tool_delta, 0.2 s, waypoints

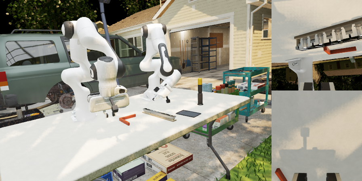R -151 287 922, -5 99 13, -92 1 -39, 24. L 118 346 1419, -73 62 -27, 26 -10 -96, 10. Camera 447, -1 19 98, 100 8 0

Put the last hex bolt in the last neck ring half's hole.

R500500500500500500500 L529498443517545522500
